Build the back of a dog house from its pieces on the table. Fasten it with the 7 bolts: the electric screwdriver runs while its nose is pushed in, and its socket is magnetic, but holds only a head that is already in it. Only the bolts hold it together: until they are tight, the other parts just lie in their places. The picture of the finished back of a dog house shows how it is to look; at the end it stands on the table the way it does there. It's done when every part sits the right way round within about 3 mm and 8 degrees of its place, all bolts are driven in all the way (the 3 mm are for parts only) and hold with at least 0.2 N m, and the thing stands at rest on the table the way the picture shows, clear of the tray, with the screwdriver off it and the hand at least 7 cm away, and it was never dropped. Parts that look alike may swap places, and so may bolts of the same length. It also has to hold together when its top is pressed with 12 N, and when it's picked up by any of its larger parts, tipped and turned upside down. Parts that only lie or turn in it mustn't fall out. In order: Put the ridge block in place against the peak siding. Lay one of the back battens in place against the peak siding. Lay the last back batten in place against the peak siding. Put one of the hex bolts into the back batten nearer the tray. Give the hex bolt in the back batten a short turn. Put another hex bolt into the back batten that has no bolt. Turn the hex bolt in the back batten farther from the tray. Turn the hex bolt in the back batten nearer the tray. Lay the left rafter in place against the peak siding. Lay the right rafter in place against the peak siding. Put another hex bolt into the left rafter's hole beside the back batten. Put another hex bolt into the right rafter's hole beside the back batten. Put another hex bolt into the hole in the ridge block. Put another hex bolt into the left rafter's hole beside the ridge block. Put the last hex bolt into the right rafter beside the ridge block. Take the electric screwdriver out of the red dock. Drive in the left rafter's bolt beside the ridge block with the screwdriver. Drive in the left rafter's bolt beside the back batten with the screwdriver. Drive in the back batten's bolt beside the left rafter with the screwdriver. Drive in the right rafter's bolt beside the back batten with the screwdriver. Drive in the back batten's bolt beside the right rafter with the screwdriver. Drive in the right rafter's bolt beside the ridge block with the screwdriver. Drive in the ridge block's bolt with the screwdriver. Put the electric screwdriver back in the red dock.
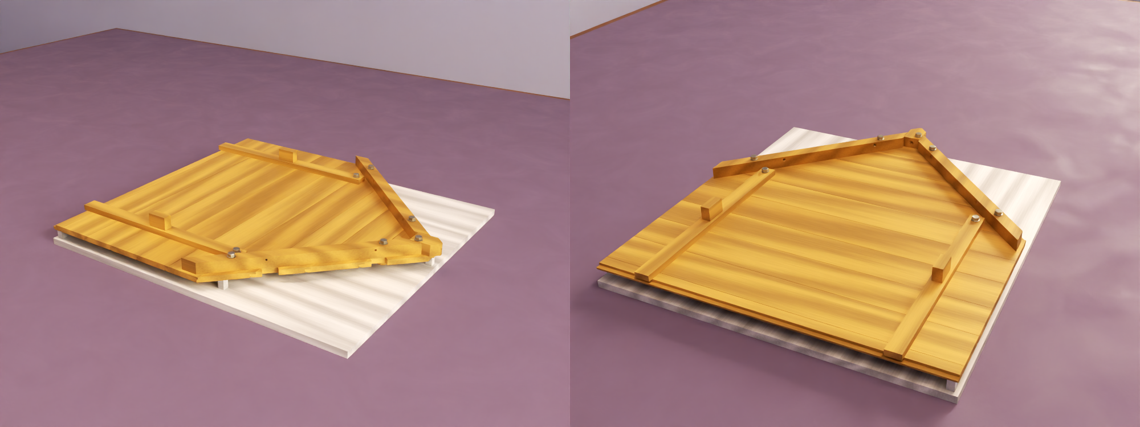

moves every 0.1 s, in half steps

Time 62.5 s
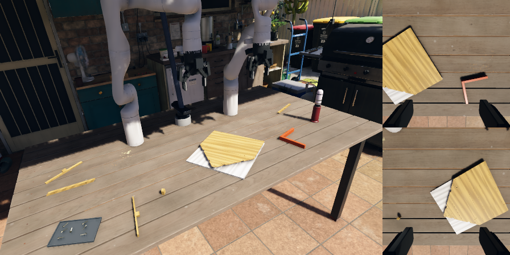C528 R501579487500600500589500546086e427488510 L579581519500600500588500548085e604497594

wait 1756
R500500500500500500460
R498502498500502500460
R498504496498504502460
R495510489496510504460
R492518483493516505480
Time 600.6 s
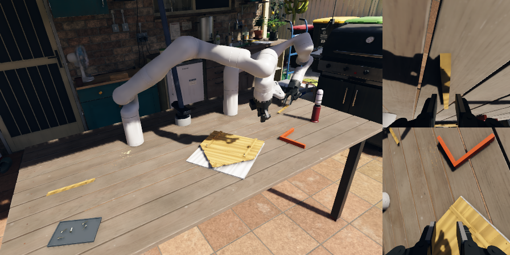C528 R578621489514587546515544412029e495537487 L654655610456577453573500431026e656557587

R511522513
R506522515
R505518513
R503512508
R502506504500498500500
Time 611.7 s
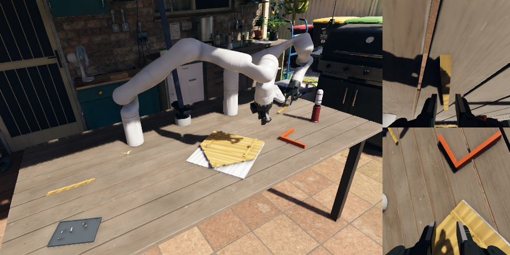C528 R580626492514587547516544412029e496539488 L654656610456577453573500431026e656558587

L500512502
L500512502
L500508500
hold
hold
L500500498500500500474
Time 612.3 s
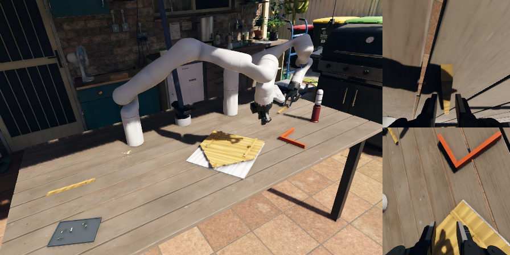C528 R580626492514587547516544412029e496539488 L654658610456577453573500431026e657559588

hold
hold
hold
hold
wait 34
L500498500
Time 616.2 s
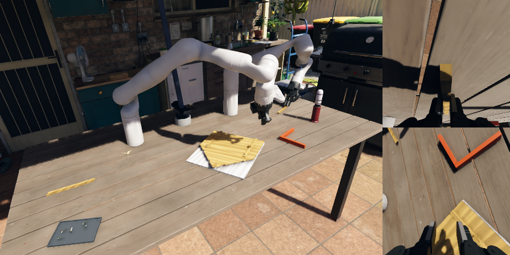C528 R580626492514587547516544412029e496539488 L654658610456576453573500431009e657559588

L500492500
L500480500
L500464500
L495456491498502498500e481450506
L488460479494504495500
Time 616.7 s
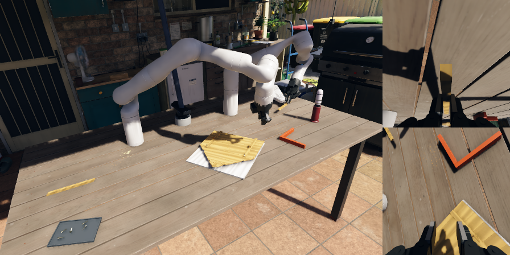C528 R580626492514587547516544412029e496539488 L654651610456577453572499431009e655553588

L476470461491508493500
L464478438485514490500
L456482421481516488500
L453484413479518486500
L451484410478518484500
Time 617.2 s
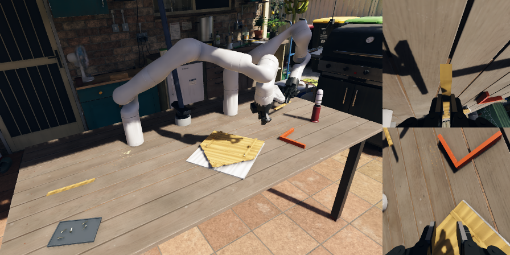C528 R580626492514587547516545412029e496539488 L644645593458574447563481424009e647540580

L449484408478518484500
L447482408477518486500
L447482408477520486500e459460465
L449482408478518484500
L449482408478518484500
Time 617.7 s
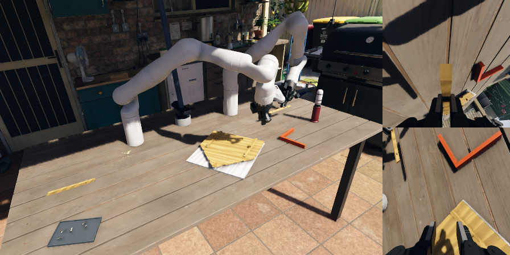C528 R580626492514587547516545412029e496539488 L630641568459568439544457421009e636528572

L447480410478518484500e459468469
L447482410478518484500
L449482410478518484500
L449482410478518484500
L449480410478518484500
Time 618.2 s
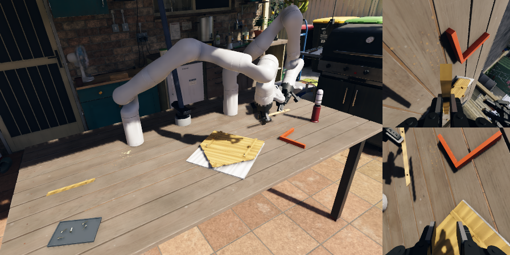C528 R580626492514587547516544412029e496539488 L616636543457561433522436427009e625520564

L449480410477518486500e463484470
L449482410477518486500
L449480408478518484500
L449480408478516484500
L449482410478516484500
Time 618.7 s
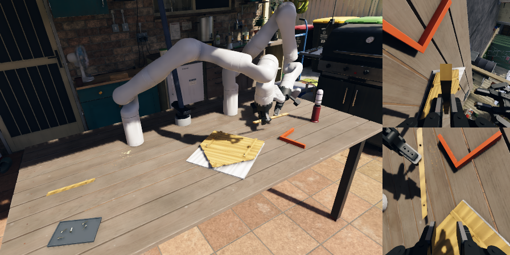C528 R580626492514587547516544412029e496539488 L602631518454553429500420440009e615516556

L452484418479516486500
L461486433481512488500e471498471
L473486451487508491500
L485484466492504495500
L494480477496502498500
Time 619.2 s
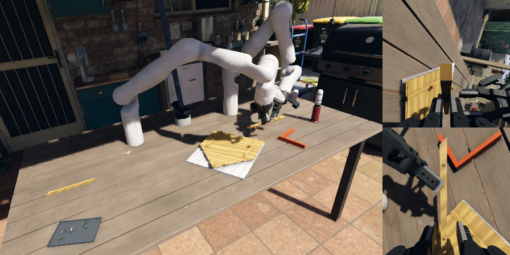C528 R580626492514587547516544412029e496539488 L593627502451548427486413452009e608515550

L496478483
L497478488
L497482490
L497488494
L500492496
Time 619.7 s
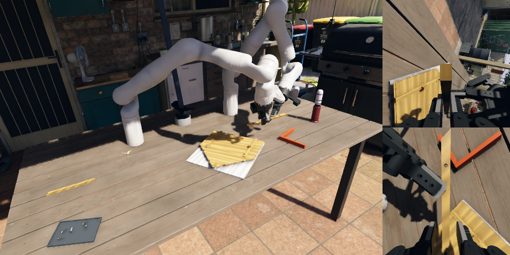C528 R580626492514587547516544412029e496539488 L592623499451548427485413453009e603511552

hold
hold
hold
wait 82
R500500500500500500471
hold
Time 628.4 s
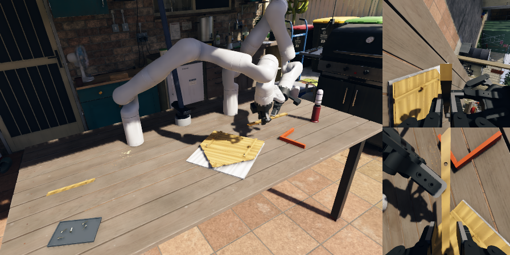C528 R580626492514587547516544412025e496539488 L592622499451548427485413453009e603511552

hold
hold
hold
hold
L500500500500500500515
hold
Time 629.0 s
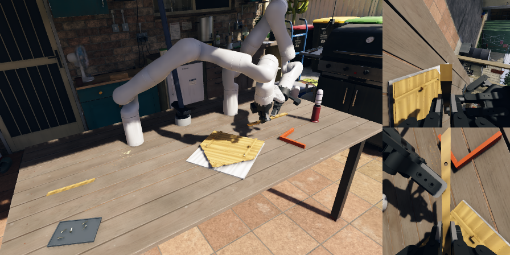C528 R580626492514587547516544412009e496539488 L592622499451548427485413453009e603511552

hold
hold
hold
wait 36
L504498504
L507492511
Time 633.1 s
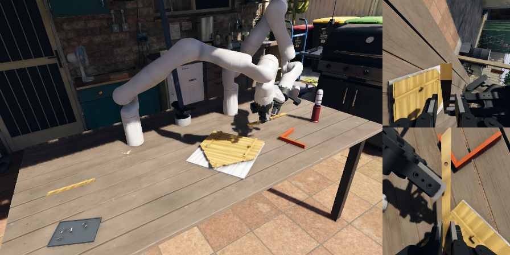C528 R580626492514587547516544412009e496539488 L592622499451548427485413453024e603511552

L516484524
L521480532
L521480530502500498500
R498500500 L514484524506500497500
L506492517513502491500
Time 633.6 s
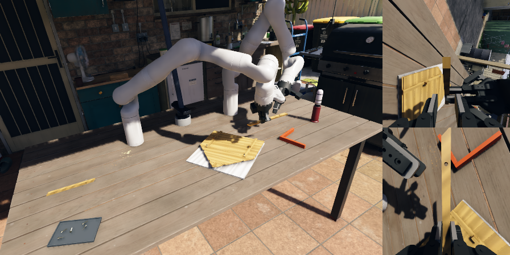C528 R580626492514587547516545412009e496539488 L596618506451549428484414452024e601506558

L501498514520502486500
R498500498 L495502512526502483500
R492502497498496498500 L495502513530500479500
R483506494496488498500 L496502516533500477500
R473506493494480497500 L496502518533500477500e409468526
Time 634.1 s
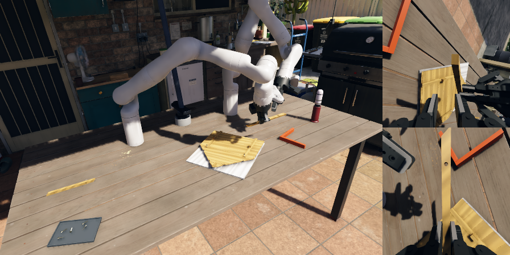C528 R578627491513588546520543412009e496538488 L596618510461572443472431433024e582496565

R461512490490472495500 L496502516533500477500e412476517
R451514487488468495500 L496500516531500477500e422482516
R447514484488466495500 L497500512526500481500
R445514484488464495500e487476511 L497500510520500486500
R445516486488462495500 L497502506513500491500
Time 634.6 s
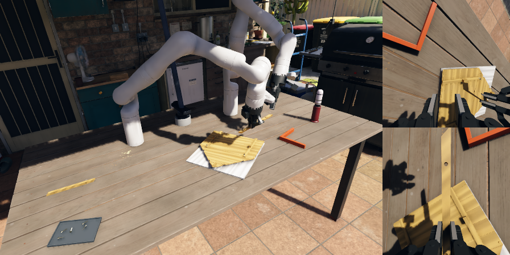C528 R565630488505591540547533419009e492532489 L595618514475589462462455419024e565492569

R447518488488462495500
R447516486488464495500 L500502500504502498500
R448514482488464495500
R448514482487464495500
R447516486488464495500
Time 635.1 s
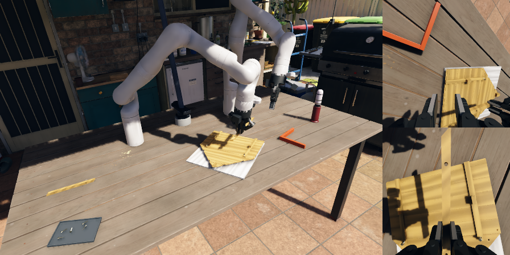C528 R551635485498595531574522437009e486524491 L595618514476591466461459418024e564492569

R449514487488464495500
R447514484487464495500
R449514485488464495500
R449516485488464495500
R448516482488464495500e474472513
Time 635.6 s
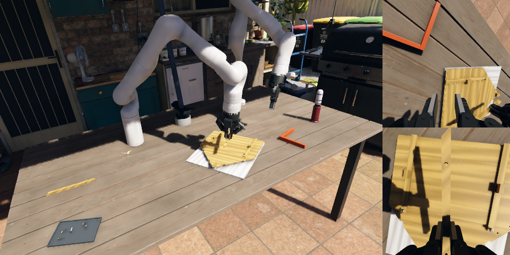C528 R538639482495598520591513461009e479517493 L595618514476591466461459418024e564492569

R447514484487464495500
R447514484487464495500
R449514487489464493500
R447514484488464495500
R447514484488464495500
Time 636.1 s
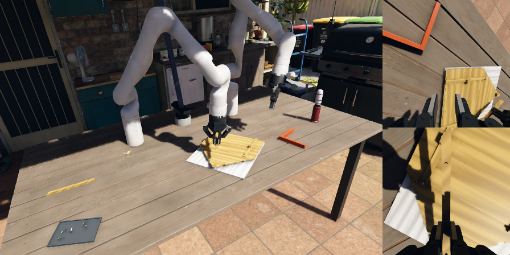C528 R522643477496600506600504497009e471509495 L595618514476591466461459418024e564492569

R453512487488466495500
R457512485490472495500
R471518491494480497500
R483524494496488498500
R492528497498494500500
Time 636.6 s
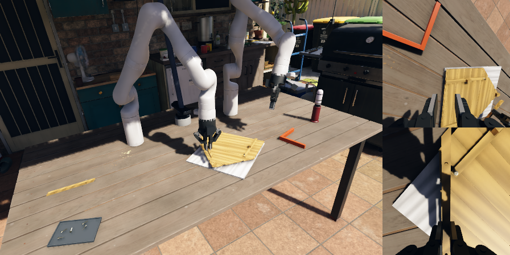C528 R512648475500600499598501520009e466506494 L595618514476591466461459418024e564492569

R496528500
R500524500
R500520500
R500512500
hold
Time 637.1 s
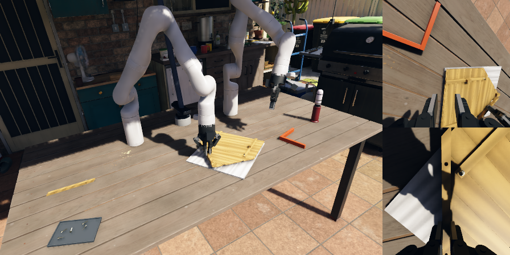C528 R512654475499600498598501521009e469509492 L595618514476591466461459418024e564492569

R500502500
hold
R500500500
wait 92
R502500498
R504502498
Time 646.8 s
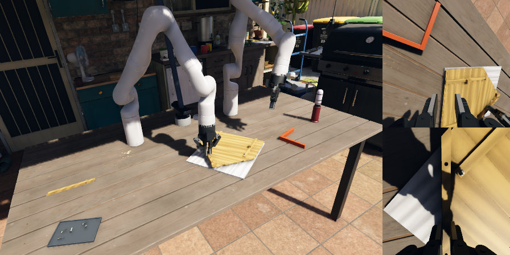C528 R512654474500600498598501521009e469509492 L595618514476591466461459418024e564492569

R504502498500498502500
R502504498
R502504498
R500504500
R500504500
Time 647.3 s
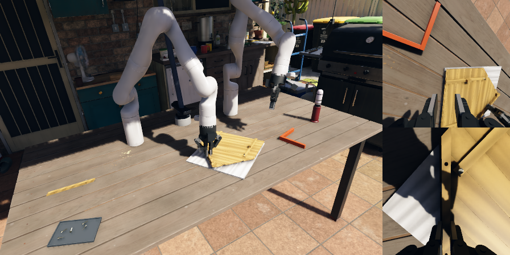C528 R513655474499600498598502522009e471510492 L595618514476591466461459418024e564492569

hold
hold
hold
hold
hold
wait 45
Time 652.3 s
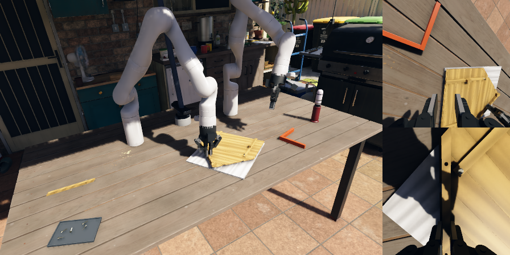C528 R513655474499600499598501522009e471510492 L595618514476591466461459418024e564492569

hold
hold
hold
hold
hold
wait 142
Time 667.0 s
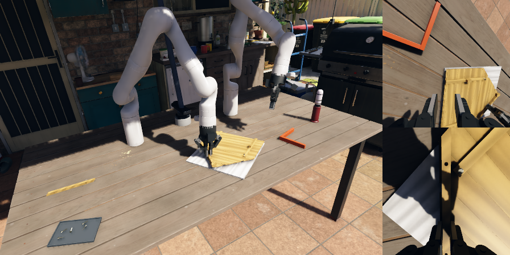C528 R513655474499600499598502522009e471510492 L595618514476591466461459418024e564492569

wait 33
R500500500500500500514
R500500500500500500512
hold
hold
hold
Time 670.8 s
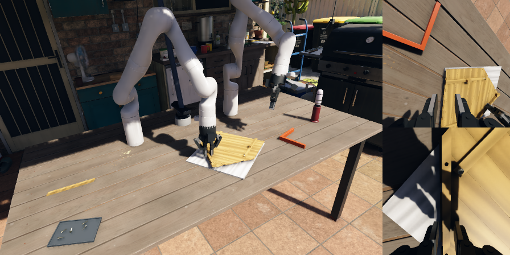C528 R512655474499600499598502522021e471510492 L595618514476591466461459418024e564492569

R500496500
R500490500
R500478500e490488515
R498466498
R488466497500504500500
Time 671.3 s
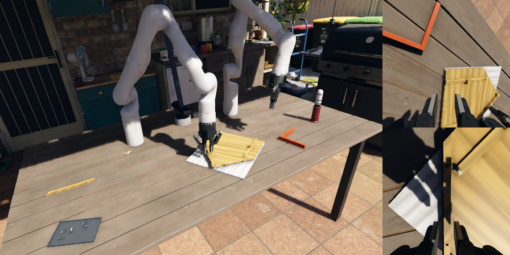C528 R512650474499600498598501521021e468508494 L595618514476591466461459418024e564492569

R473476493500508500500
R445490488500514500500
R426498478500518500500
R408504476500522500500
R402502475500526500500
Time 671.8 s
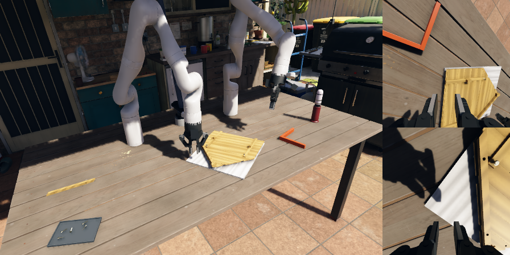C528 R494648469499600498600502505021e459502493 L595618514476591466461459418024e564492569

R398500475500528500500
R396502475500526500504
R396502475500526500500e451484491
R396500475500526500500
R396502473500526500500
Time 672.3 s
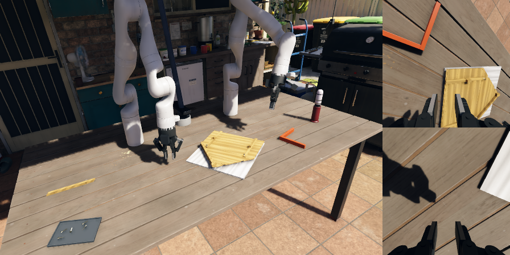C528 R467649462499600499598501481025e445498490 L595618514476591466461459418024e564492569

R396502473500526500500
R396502475500526500500
R396502475500526500500e451494485
R396502475500526500500
R396500473500526500500
